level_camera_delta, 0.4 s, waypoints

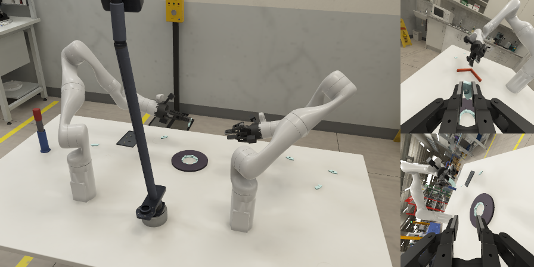R 158 833 1465, -92 29 24, 37 86 35, 34. L -54 800 1552, 95 21 -24, -15 -37 -92, 15. Camera 991, 1 49 87, 100 -2 0

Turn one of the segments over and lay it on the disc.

R610520440454518474500 L499556477500493554494
